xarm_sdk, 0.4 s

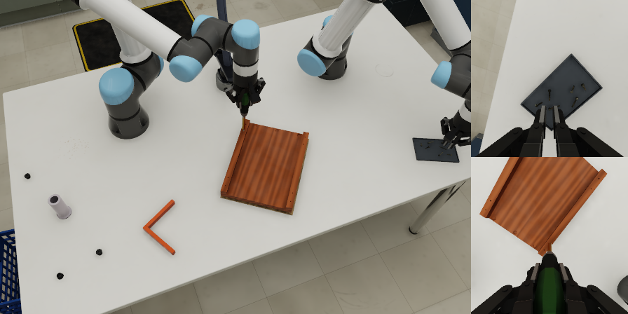R 280 -44 210, -1 0 -100, 0 -100 0, 28. L 592 598 73, 0 0 -100, -94 -34 0, 10. Camera 1102 -385 1228, -52 19 -83, 35 94 0
right.set_servo_cartesian([280.0, -43.6, 209.9, -179.8, 0.3, 0.2])
right.set_gripper_position(280)
left.set_servo_cartesian([591.6, 597.9, 73.1, -179.9, -0.3, -69.9])
left.set_gripper_position(100)

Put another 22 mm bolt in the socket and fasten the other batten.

right.set_servo_cartesian([279.9, -43.7, 205.5, -179.8, 0.3, 0.2])
right.set_gripper_position(0)
left.set_servo_cartesian([591.7, 597.7, 73.1, -179.9, -0.3, -69.9])
